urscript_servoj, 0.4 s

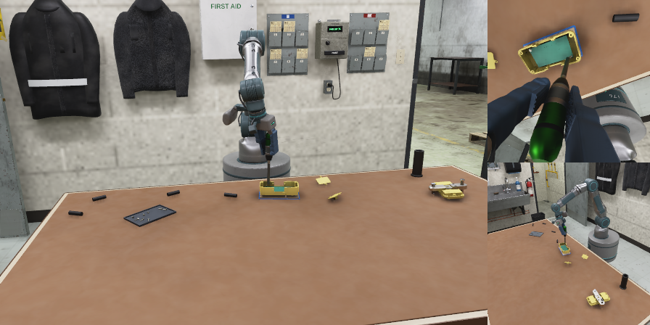R joints -20 17 103 11 75 -147, 430 191 168, -30 9 -95, -30 -95 1, 29. Torso joints 17. Base. Camera 1810 648 550, -89 -35 -28, -36 93 -2
servoj([-0.3435, 0.2953, 1.8023, 0.1923, 1.3024, -2.5669])
rq_move(172)
set_torso([0.017])
set_base([0.000, 0.000, 0.0000])

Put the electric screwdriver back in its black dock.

servoj([-0.3434, 0.2746, 1.7665, 0.1924, 1.3571, -2.5580])
rq_move(255)
set_base([0.000, 0.000, 0.0001])
